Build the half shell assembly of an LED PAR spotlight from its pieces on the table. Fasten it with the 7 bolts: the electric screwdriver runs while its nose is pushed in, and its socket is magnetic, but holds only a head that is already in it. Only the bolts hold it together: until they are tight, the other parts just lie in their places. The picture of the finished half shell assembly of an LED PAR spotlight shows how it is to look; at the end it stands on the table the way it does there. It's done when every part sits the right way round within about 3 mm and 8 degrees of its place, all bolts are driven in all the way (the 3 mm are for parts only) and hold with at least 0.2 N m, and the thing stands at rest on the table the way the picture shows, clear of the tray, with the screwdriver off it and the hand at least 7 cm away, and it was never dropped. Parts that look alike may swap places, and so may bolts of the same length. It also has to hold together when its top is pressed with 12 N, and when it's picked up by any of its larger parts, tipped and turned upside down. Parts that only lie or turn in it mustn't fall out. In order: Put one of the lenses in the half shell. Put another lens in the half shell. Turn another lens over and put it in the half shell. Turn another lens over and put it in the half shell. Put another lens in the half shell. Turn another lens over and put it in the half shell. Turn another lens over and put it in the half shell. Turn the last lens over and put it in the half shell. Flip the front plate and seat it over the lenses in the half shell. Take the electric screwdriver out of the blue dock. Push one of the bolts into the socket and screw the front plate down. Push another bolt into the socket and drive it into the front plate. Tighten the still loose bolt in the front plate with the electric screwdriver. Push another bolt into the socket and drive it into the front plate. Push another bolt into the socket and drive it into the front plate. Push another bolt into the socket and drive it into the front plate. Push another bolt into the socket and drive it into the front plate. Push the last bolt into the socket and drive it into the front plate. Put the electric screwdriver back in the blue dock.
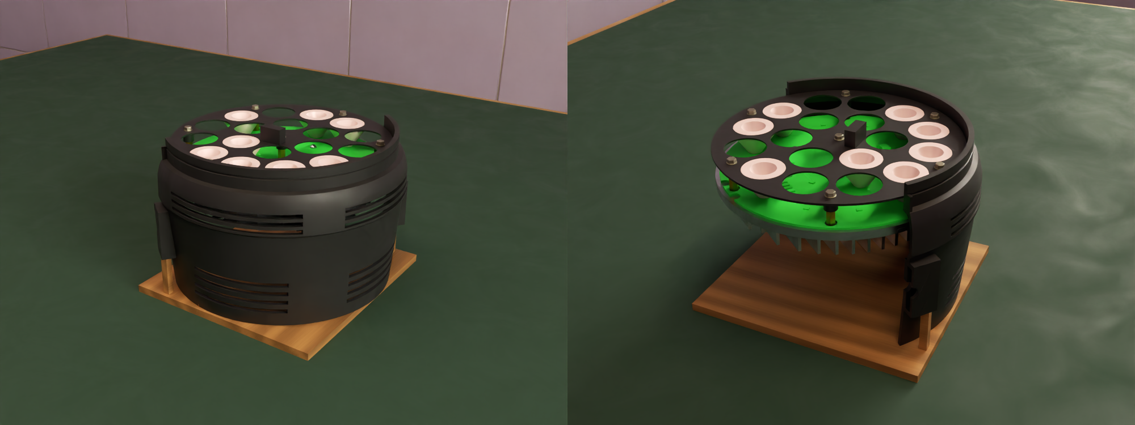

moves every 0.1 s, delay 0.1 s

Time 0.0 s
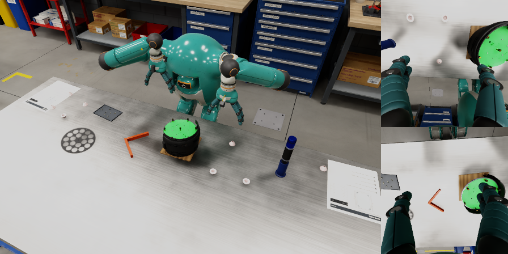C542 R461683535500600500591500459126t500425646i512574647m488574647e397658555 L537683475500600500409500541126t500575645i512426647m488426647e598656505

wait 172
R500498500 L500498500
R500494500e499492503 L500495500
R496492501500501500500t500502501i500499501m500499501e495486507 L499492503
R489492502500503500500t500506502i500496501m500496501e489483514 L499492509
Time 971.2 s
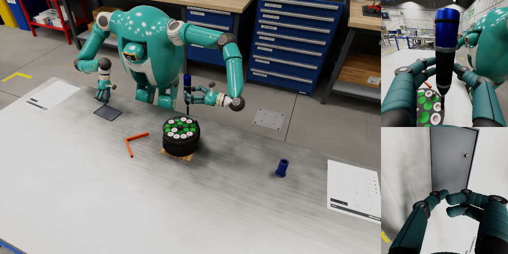C542 R371739575486595471459468415000t500500646i512511608m488511609e326708637 L497677512409501541541499591028t500523645i512478646m488478646e542634549

L499500500500500500500
hold
hold
hold
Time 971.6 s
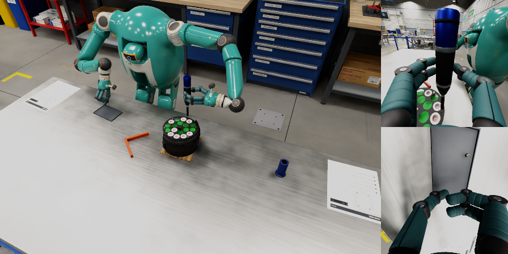C542 R371738574486595471459467415000t500500646i512511608m488511609e326708637 L497677512409501541541500591028t500523645i512478646m488478646e542635549

hold
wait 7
L500500500
L501503499
L501506498
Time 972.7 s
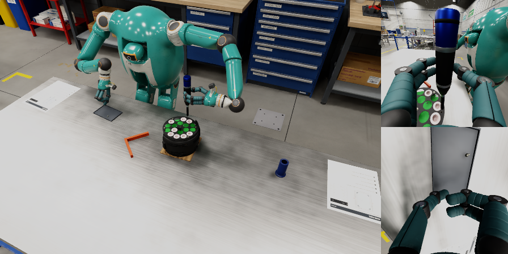C542 R371738574486595471459468415000t500500646i512511608m488511609e326708637 L497678512409501541541500591028t500523645i512478646m488478646e542635549

L501505499
hold
hold
hold
hold
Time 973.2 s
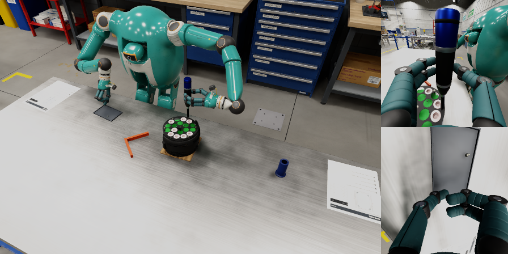C542 R371738574486595471459468415000t500500646i512511608m488511609e326708637 L498679511409501541541500591028t500523645i512478646m488478646e541636548

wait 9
L500500500
L499501499
hold
L500500500
L500501500
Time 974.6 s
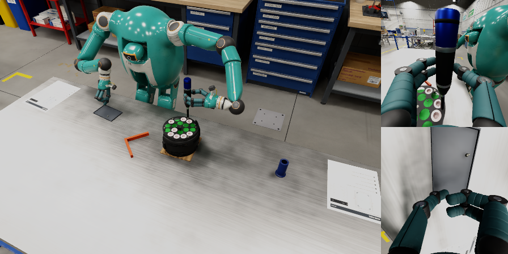C542 R371738574486595471459468415000t500500646i512511608m488511609e326708637 L497680511409501541541500591028t500523645i512478646m488478646e541636548

hold
L500501500
hold
L500499500
hold
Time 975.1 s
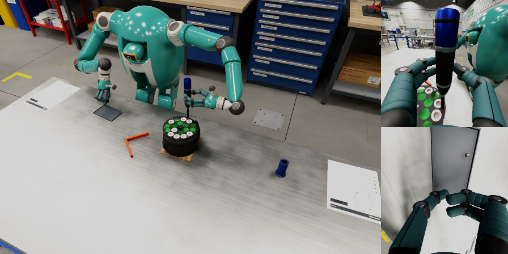C542 R371738574486595471459468415000t500500646i512511608m488511609e326708637 L498680511409501541541500591028t500523645i512478646m488478646e541637548

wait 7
L500501501
L500503501
L499504500
L500504500
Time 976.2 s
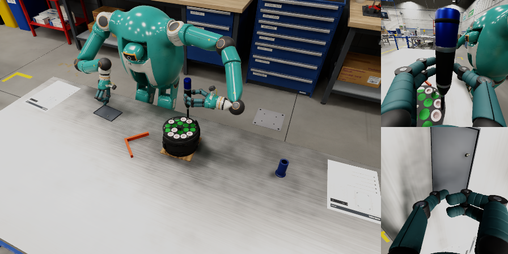C542 R371738574486595471459467415000t500500646i512511608m488511609e326708637 L497680511409500541541500591028t500523645i512478646m488478646e541637547

hold
L500503500
L500503500
hold
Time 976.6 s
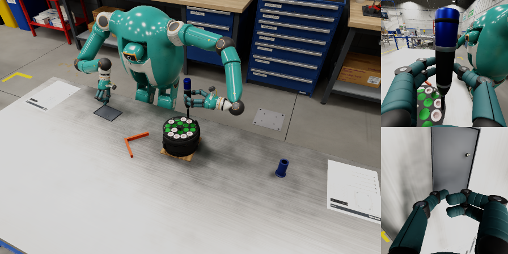C542 R371738575486595471459468415000t500500646i512511608m488511609e326708637 L497681511409500541541500591028t500523645i512478646m488478646e541637547

hold
hold
L500503500
hold
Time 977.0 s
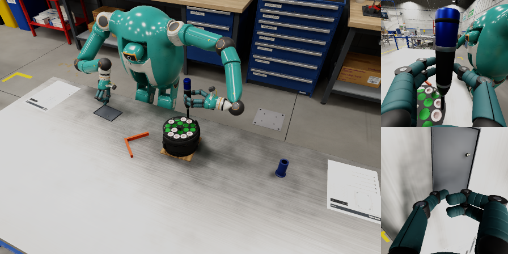C542 R371738575486595471459468415000t500500646i512511608m488511609e326708637 L497681511409500541541500591028t500523645i512478646m488478646e541637547

hold
L501503500
hold
Lt500476491
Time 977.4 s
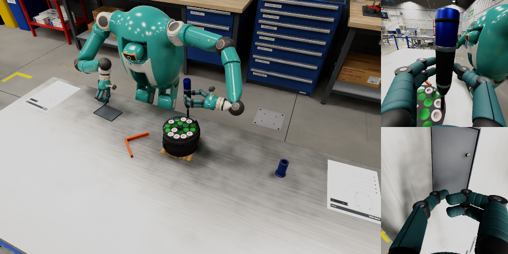C542 R371738575486595471459468415000t500500646i512511608m488511609e326708637 L497681511409500541541500591028t500523645i512478646m488478646e541637547

L500503500
hold
Lt500476490
L500502500i500520493
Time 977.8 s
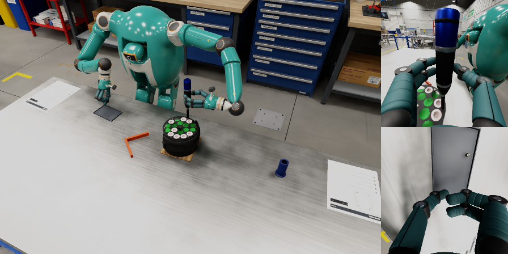C542 R371738575486595471459468415000t500500646i512511608m488511609e326708637 L497681511409500541541500591028t500523645i512478646m488478646e541638547

hold
L500503500
hold
hold
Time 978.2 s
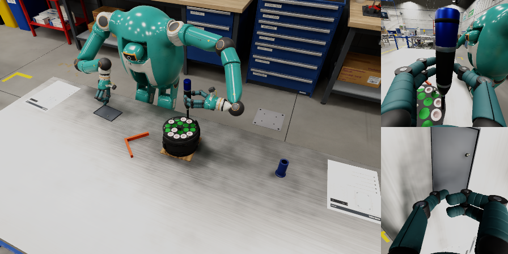C542 R371738575486595471459468415000t500500646i512511608m488511609e326708637 L497682511409500541541500591028t500523645i512478646m488478646e540638547

hold
L501503500
hold
L500503500
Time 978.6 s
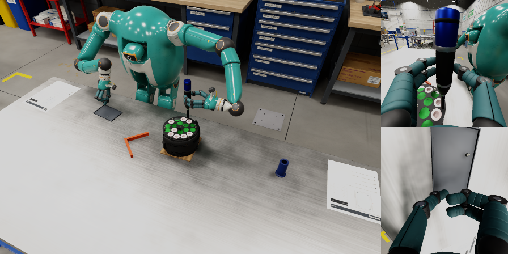C542 R371738575486595471459468415000t500500646i512511608m488511609e326708637 L497682511409500541541500591028t500523645i512478646m488478646e540638547

hold
hold
hold
L501503500
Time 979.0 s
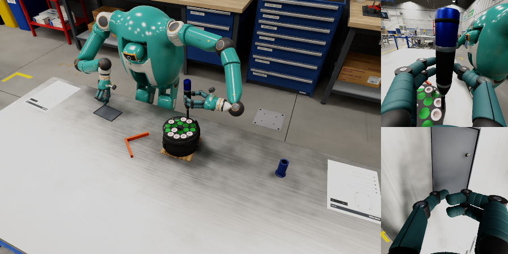C542 R371738575486595471459468415000t500500646i512511608m488511609e326708637 L497682511409500541541500591028t500523645i512478646m488478646e540638547

hold
L500503500
hold
hold
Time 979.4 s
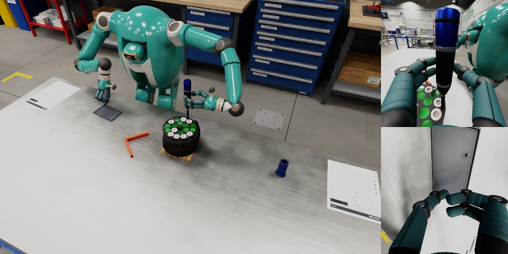C542 R371738575486595471459468415000t500500646i512511608m488511609e326708637 L497682511409500541541500591028t500523645i512478646m488478646e540638547

hold
L501503500
hold
hold
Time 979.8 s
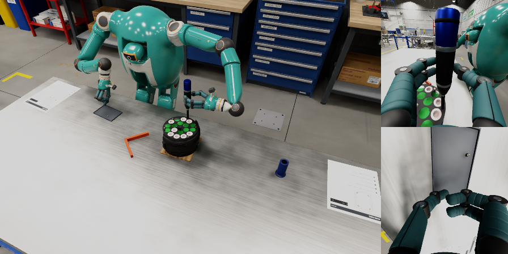C542 R371738575486595471459468415000t500500646i512511608m488511609e326708637 L497682511409500541541500591028t500523645i512478646m488478646e540638547

L500503499
hold
hold
hold
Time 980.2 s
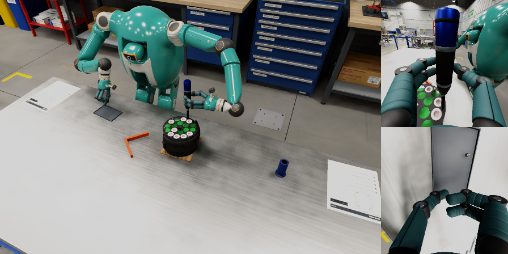C542 R371738575486595471459468415000t500500646i512511608m488511609e326708637 L497683511409500541541500591028t500523645i512478646m488478646e540639547

hold
hold
hold
hold
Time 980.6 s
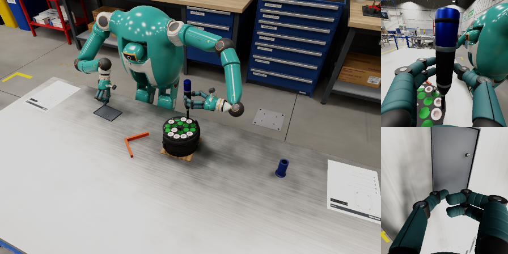C542 R371738575486595471459468415000t500500646i512511608m488511609e326708637 L497683511409500541541500591028t500523645i512478646m488478646e540639547

Le525533523
hold
L504501500
L506501500t500474489i500519493m500519494
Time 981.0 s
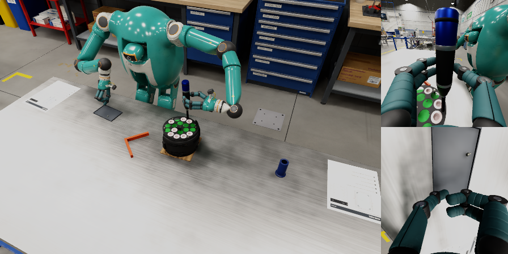C542 R370738575486595471459468415000t500500646i512511608m488511609e325709637 L496683511409499542542500591028t500524645i512478646m488478646e544645550

L504502500
L501504500m500519493
hold
Li500517495m500517495
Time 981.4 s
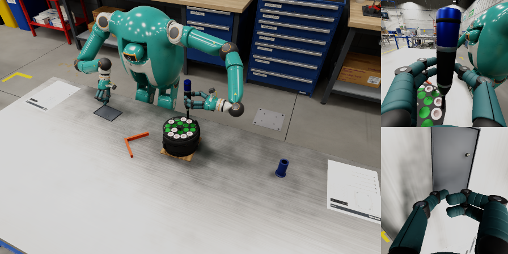C542 R370738575486595471459468415000t500500646i512511608m488511609e325709637 L497683511408500540540500592028t500525646i512479645m488479645e547647553

L501503500t500473488
Li500518494m500518494
L500504500t500475489i500519493m500520493
hold
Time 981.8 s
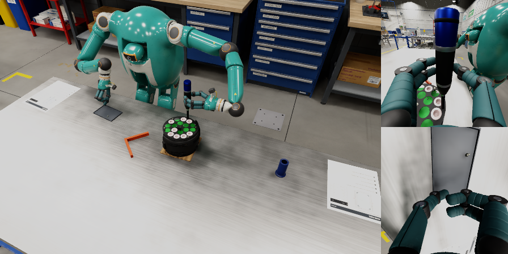C542 R371738575486595471459468415000t500500646i512511608m488511609e325709637 L497683511409500541541500591028t500523645i512478646m488478646e546647553

hold
hold
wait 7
Le502509503
hold
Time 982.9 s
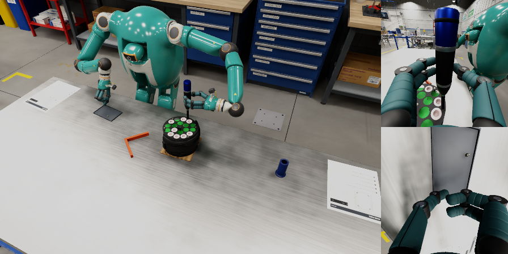C542 R371738575486595471459468415000t500500646i512511608m488511609e326708637 L497683511409500541541500591028t500523645i512478646m488478646e547648553

hold
hold
Lm500520492
hold
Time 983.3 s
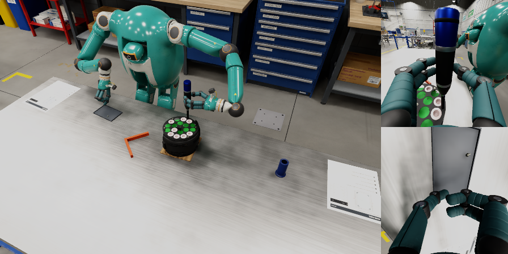C542 R371738575486595471459468415000t500500646i512511608m488511609e326708638 L497683511409500541541500591028t500523645i512478646m488478646e547649554

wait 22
Lt500476490
hold
hold
hold
hold
hold
hold
hold
hold
hold
hold
hold
hold
hold
hold
Lm500521492
hold
hold
hold
R500500497501496500500 L500501500
R500500494502490500500 L500498500
R499500490503481500500 L501493499
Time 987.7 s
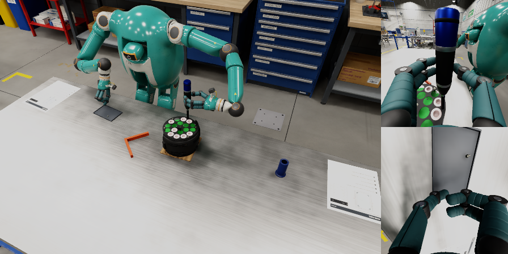C542 R371738573488595471465469412000t500500646i512511608m488511609e325707637 L497682511409500541541500591028t500523645i512478646m488478646e547648554

R498500486504473500500 L501488499
R497499483504467499500 L500482500
R497499482504463499500 L499481501
R498500481503461499500 L499486500
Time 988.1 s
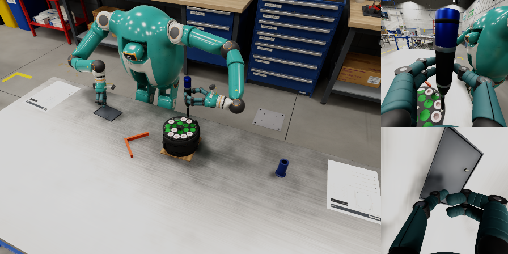C542 R370738567501597474509474404000t500500646i512511608m488511609e317698633 L497676511409501541541500591028t500523645i512478646m488478646e548644555

R498500480501460498500 L500491500
R498500480499461497500 L500496500
R498500481498462497500
R498500483497464497500
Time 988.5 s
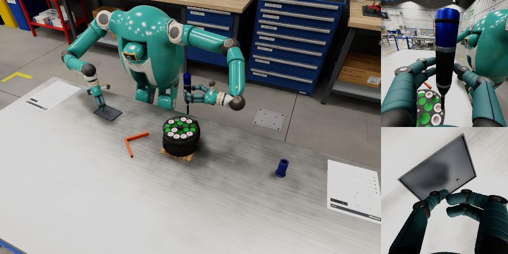C542 R370738558518596480559473424000t500500646i512511608m488511609e313690628 L497674511409501541541500591028t500523645i512478646m488478646e548643555

R498500484496467497500
R498501488497475497500
R499501492498484498500
R500501497498492499500
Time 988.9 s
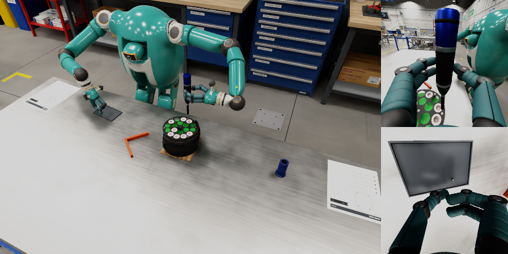C542 R369738553528595484582468452000t500500646i512511608m488511609e312686624 L497674511409501541541500591028t500523645i512478646m488478646e548643555

R500500499499497500500
hold
hold
hold
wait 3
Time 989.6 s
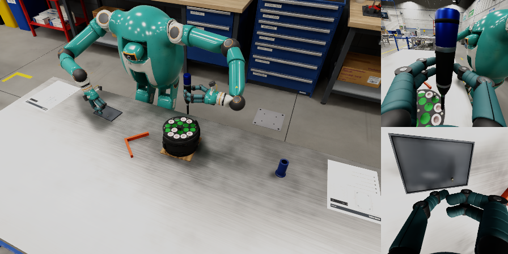C542 R369738552529594484583467455000t500500646i512511608m488511609e312686624 L497674511409501541541500591028t500523645i512478646m488478646e548643555

hold
Lm500521491
hold
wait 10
R502501501500498500500
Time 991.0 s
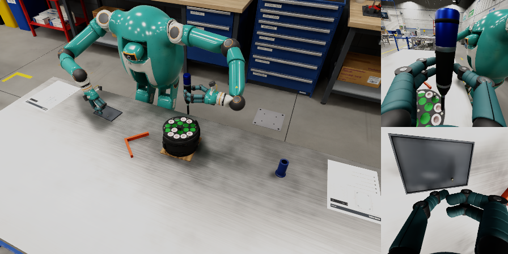C542 R369738552529594484583467455000t500500646i512511608m488511609e312686624 L497674511409501541541500591028t500523645i512478646m488478646e548643555

R507503501500491500500
R512506502500485500500
R513509502500483500500
R510510502500486500500
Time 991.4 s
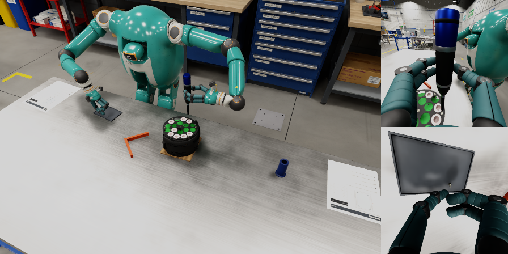C542 R374740553531595490590467470000t500500646i512511608m488511609e314687621 L497674511409501541541500591028t500523645i512478646m488478646e548643555

R507508501500493500500
R505505501500498500500
R506502501
R507500500
